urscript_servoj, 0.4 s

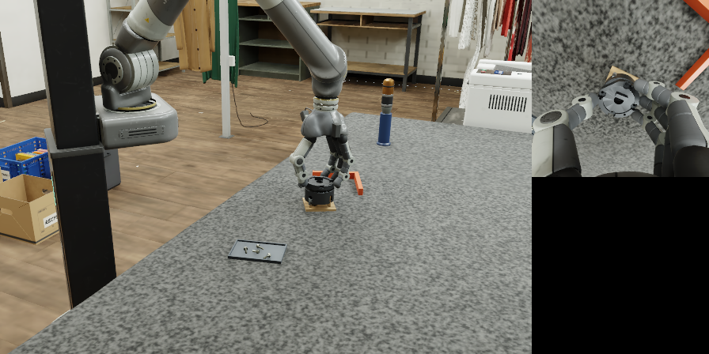R joints 54 33 19 110 -30 48 -37, 456 -318 838, -3 0 -100, 100 1 -3, 69, tips 0 -50 176, 30 30 178, 0 43 178, -30 32 178. Torso joints 705. Base. Camera -204 -1452 1339, 38 85 -36, 91 -41 0
servoj([0.9348, 0.5825, 0.3322, 1.9115, -0.5320, 0.8413, -0.6415])
rq_move(139)
set_thumb([0.000, -0.050, 0.176])
set_index([0.030, 0.030, 0.178])
set_middle([0.000, 0.043, 0.178])
set_ring([-0.030, 0.032, 0.178])
set_torso([0.705])
set_base([0.000, 0.000, 0.0000])

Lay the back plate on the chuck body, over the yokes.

servoj([0.9530, 0.5980, 0.3553, 1.9083, -0.5574, 0.8366, -0.6184])
rq_move(164)
set_thumb([0.000, -0.037, 0.175])
set_index([0.030, 0.024, 0.176])
set_middle([0.000, 0.036, 0.177])
set_ring([-0.030, 0.024, 0.176])
